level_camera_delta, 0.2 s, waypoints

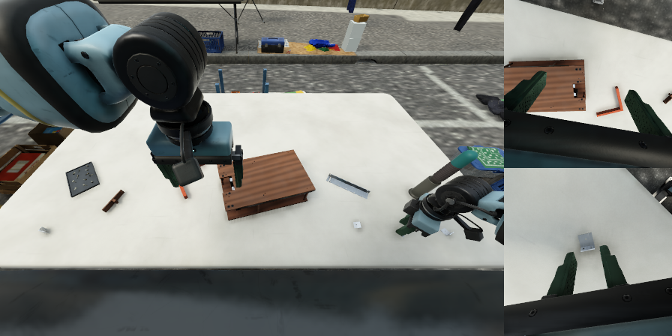R 486 571 211, 0 100 0, -65 0 -76, 34. L -86 285 196, 0 100 0, -100 0 0, 110. Base. Camera 604, 0 78 62, 100 0 0

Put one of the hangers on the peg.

R499508500 L500500500
